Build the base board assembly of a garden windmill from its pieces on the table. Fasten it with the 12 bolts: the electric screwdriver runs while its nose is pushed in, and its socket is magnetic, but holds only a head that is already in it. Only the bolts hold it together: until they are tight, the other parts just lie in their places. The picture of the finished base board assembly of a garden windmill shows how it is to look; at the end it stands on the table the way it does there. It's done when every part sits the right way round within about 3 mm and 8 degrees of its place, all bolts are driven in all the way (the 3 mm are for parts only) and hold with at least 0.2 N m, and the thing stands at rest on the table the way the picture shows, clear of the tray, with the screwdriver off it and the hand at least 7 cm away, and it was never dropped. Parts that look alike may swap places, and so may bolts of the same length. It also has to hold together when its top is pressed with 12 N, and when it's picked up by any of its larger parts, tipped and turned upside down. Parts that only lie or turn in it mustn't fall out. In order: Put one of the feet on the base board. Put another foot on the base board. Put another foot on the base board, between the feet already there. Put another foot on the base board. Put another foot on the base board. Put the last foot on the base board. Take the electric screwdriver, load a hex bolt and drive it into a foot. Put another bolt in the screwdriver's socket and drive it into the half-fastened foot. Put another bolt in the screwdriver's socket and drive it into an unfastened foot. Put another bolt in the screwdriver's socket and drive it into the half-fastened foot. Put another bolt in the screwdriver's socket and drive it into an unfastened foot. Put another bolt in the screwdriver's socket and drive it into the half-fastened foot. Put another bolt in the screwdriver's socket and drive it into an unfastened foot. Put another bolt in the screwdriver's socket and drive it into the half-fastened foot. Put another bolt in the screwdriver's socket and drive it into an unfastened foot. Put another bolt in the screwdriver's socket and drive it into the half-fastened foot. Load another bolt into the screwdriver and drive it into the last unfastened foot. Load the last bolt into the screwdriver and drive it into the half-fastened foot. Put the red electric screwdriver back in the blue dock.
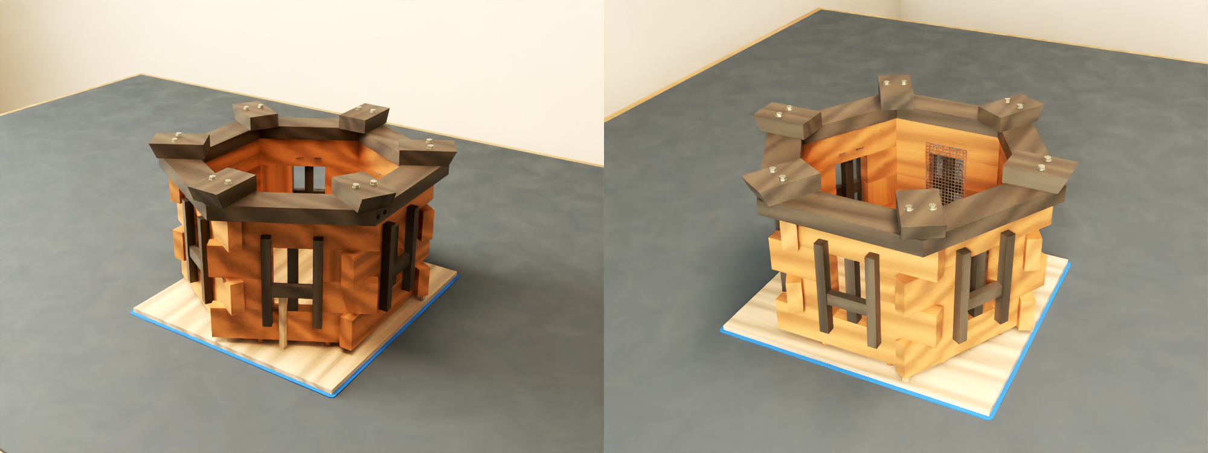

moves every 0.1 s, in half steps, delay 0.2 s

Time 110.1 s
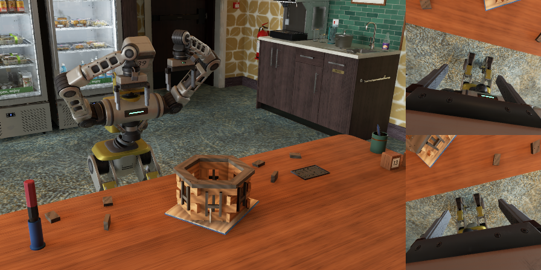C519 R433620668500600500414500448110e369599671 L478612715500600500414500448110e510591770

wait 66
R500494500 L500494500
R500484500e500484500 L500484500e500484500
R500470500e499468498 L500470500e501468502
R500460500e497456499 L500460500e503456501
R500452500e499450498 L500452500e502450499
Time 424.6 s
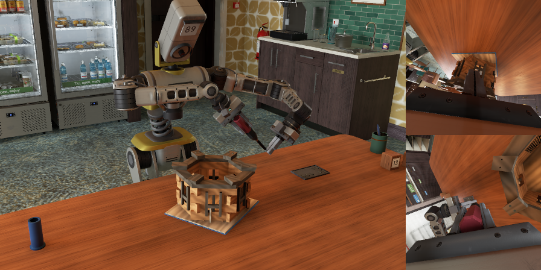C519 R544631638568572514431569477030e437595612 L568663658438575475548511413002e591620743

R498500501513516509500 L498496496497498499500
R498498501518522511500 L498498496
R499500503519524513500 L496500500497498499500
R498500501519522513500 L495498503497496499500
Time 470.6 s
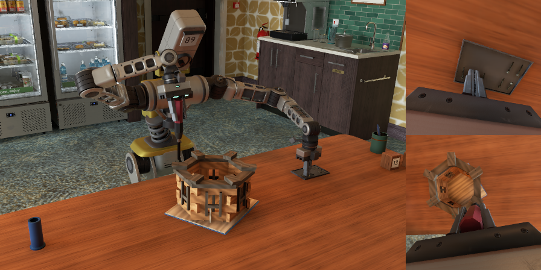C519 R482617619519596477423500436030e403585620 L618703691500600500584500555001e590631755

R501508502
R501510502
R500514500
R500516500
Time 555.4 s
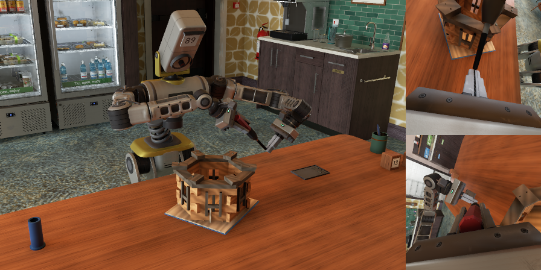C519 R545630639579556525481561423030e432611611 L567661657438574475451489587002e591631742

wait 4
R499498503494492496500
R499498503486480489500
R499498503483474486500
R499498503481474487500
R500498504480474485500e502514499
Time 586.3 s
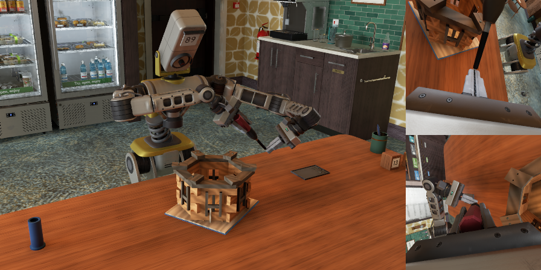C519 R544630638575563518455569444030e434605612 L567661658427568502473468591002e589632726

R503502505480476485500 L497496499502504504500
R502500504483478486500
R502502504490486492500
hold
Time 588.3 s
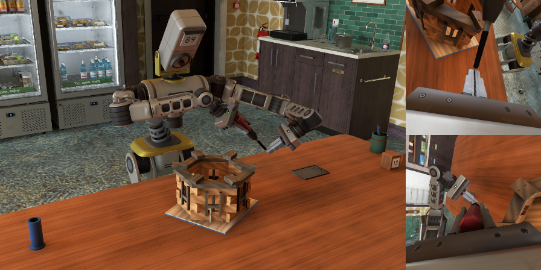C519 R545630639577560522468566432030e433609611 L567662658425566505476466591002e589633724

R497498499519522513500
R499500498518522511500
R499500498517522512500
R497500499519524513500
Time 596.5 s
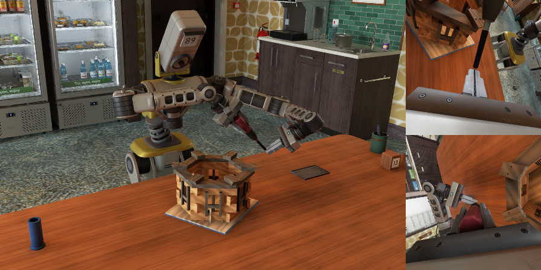C519 R544631638571568515440570462030e435601613 L567662658424563513483461591002e587633720

R498500501510514508500
hold
hold
R500498500502500499500
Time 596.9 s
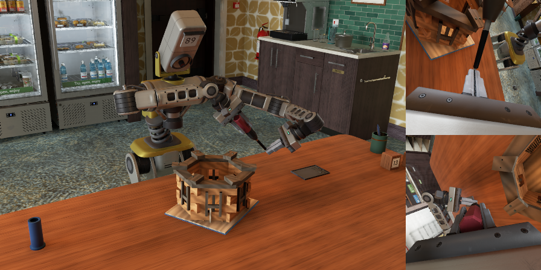C519 R544631638568572513431569477030e437599614 L567662658424563513483461591002e587633720

hold
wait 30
L503498501
L504498500
L502496499
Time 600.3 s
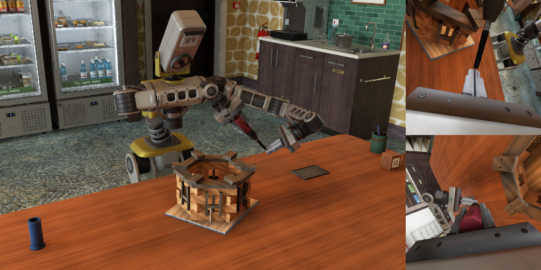C519 R544631638568572514431569477030e437599613 L567662658424563513483461591002e587633720

R498498501501502502500 L498496496
R497500499507510506500 L498496496
R497500499516518510500 L498498496499498498500
R498500501519522513500 L497498499497496497500
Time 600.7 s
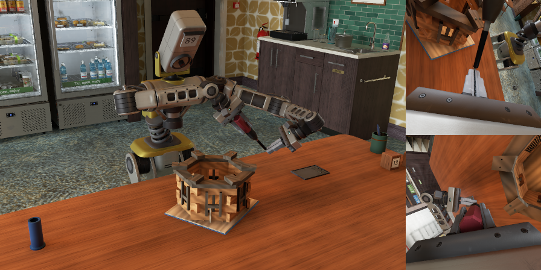C519 R544631638568572513431569478030e437599614 L567662658424563513483461591002e587633720

R499500503519524513500 L496498502
R498500501519524513500 L496496502497498499500
R498500501518522511500 L498496501
R498502501518522511500 L500496500497498499500
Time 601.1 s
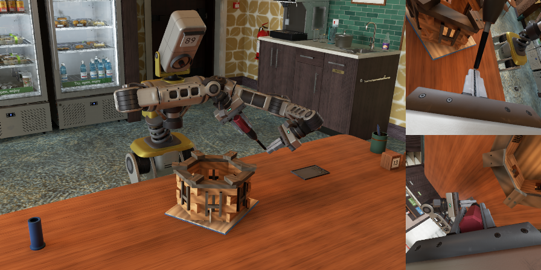C519 R544631638563577513423563498030e439597615 L567661658424565510481463591002e588632721

R499502503517520512500 L501498497
R501502502503504503500
R501498502488484492500 L500500500501500502500
R500498500483476488500 L497500499503502501500
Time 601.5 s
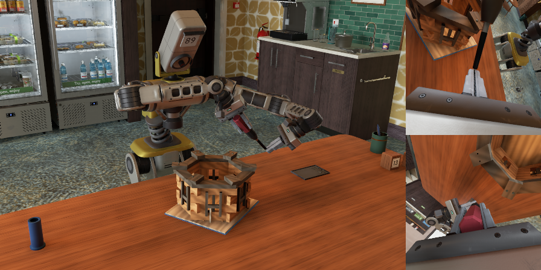C519 R543632638558581513419555520030e441595616 L567661658425565508479464591002e588632722

R501498502483476486500 L500500500503502501500
R503498501483476486500 L500500500501502502500
R503498501483476486500 L500498500501502502500
R501496502483476486500 L500498500503502503500
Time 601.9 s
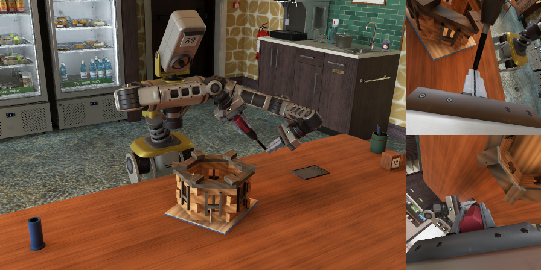C519 R544632638562577512422562502030e440597615 L567661658424565510481463591002e588632721

R501496502483476486500
R501498502483476486500 L500500500501502502500
R501498502483476486500 L500500500501504502500
R501496502482476489500e491506495 L499500498503504501500e498490492
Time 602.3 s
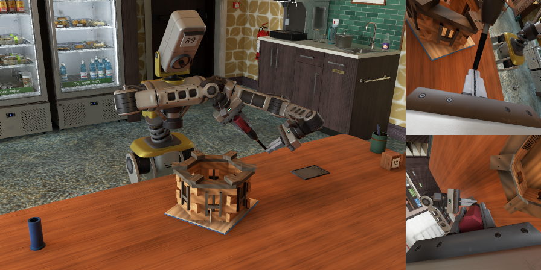C519 R544631638568572513431569479030e437600613 L567661658424563512482461590002e587632720

R501496502483476488500 L500498500503502501500
R499498503483476486500 L500500500503502501500
R499498503483476486500 L500500500503502501500e499492494
R501496502483476488500 L500498500501502502500
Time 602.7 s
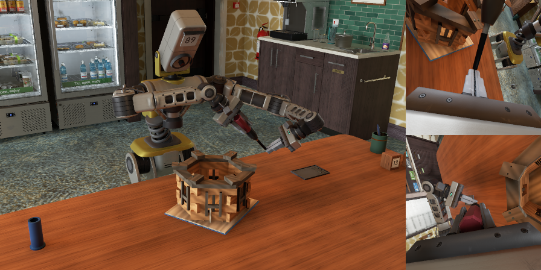C519 R544631638573567515443571458030e435602612 L567661658423562515485460590002e587631718

R502496504483476488500 L500498500501502502500
R500498504483476486500 L500500500503504503500
R499498503483476486500
R499498503483476486500 L500500500501502502500
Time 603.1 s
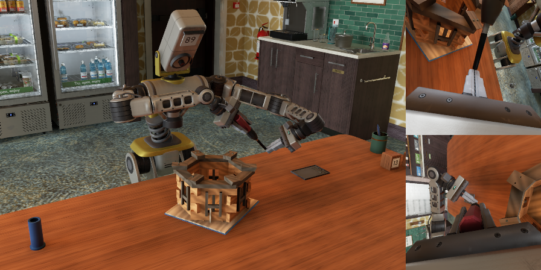C519 R545630638576562519460569439030e433606611 L567661658423561517487458590001e587630717

R502498504483478488500 L500500500501502502500
R501498502490486493500 L500500500
hold
hold
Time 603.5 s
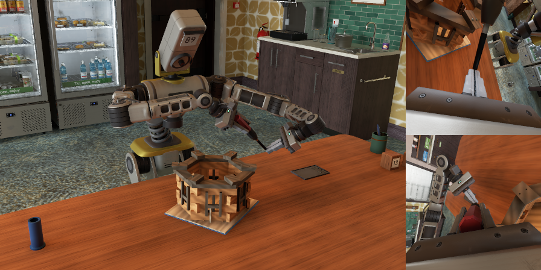C519 R545630639579557524479562424030e432610611 L567661658422560520489457590002e586630715

hold
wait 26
L500500500500500500514
L500500500500500500510
hold
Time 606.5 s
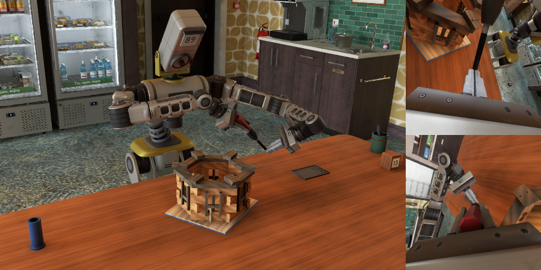C519 R545630639579556525481561423030e432610611 L567661658422560520489457590002e586630715

hold
hold
L502498499
L508494498e502486495
R497494497 L518492501503498497500
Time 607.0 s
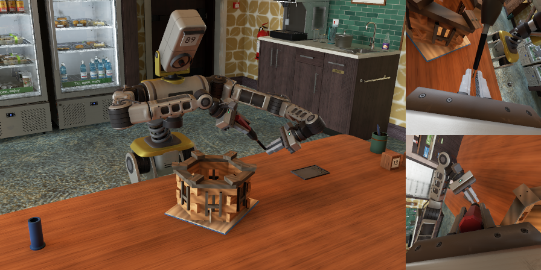C519 R545630639578557525481561423030e432610611 L567661658422560520489457590012e586630715

R493490494500500500500 L531492506507492492500e504472500
R485482487498502505500 L542498516513486485500
R475474479495504509500 L555504528517480479500
R467464467495504513500 L560512539521474475500
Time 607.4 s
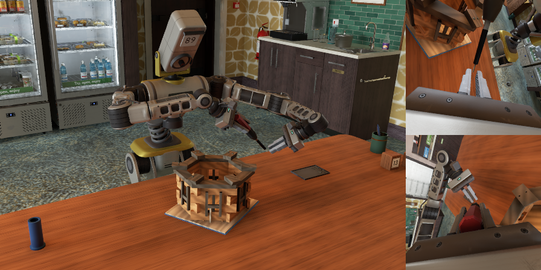C519 R544629638578557525480561423030e432610611 L571660658424561520486455588012e587626714

R460458457495506518500 L560520545525470469500e516480545
R455456450491508519500 L560526549526466466500
R452458447489508520500 L559526552524464467500
R453462447492508521500 L559528552522462470500
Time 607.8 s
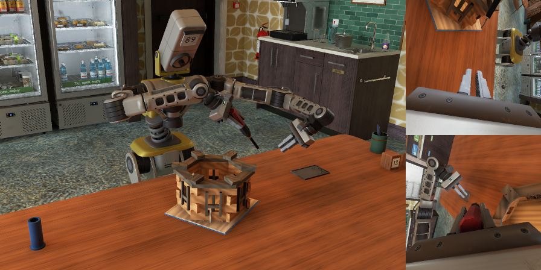C519 R537622631572566520471556422030e428604611 L584662666433573516461447575012e590622722

R453464447492510521500 L557530553519460469500
R454466448489510520500e491460513 L555534554519460469500
R456468448489508520500 L554534555517460470500e504492557
R457472445489508520500e499468512 L553534553513458470500
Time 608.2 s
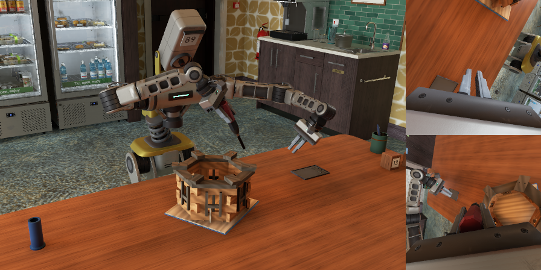C519 R527614620561578511458544421030e425596613 L597669677448585512429450549012e592621735

R456476448489510520500 L552534551511456471500
R456478448487510519500 L550536552511456471500
R456486448487510519500 L549540554509454472500
R458490447487510519500 L550540552505454473500
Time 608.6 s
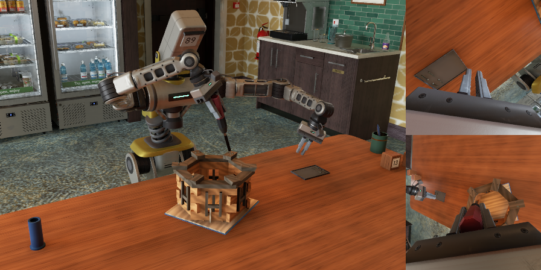C519 R517608608549587501447530421030e424588616 L609676689466594508408465517012e593618747

R457492449489510518500 L548542551503454472500
R460500452489510518500 L546546547501456473500
R464508455489508518500 L543546542498458477500
R470512463491506513500 L536544534499466483500
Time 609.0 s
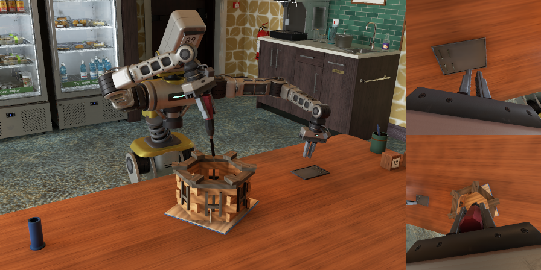C519 R507606596535593489438514423030e424585617 L620685700484599504403485482012e591619759

R479514474493506510500 L525538526499476487500
R486514484496504506500 L516528515498484492500
R493512494 L505516506
R497506499498500501500 L501508502501498497500
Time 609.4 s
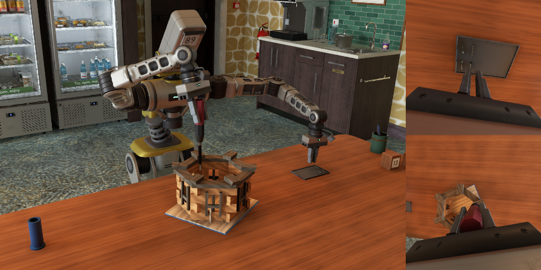C519 R500608588523595481433502426030e424584617 L627695708498600500410498457012e589620765

hold
hold
L500500500
hold
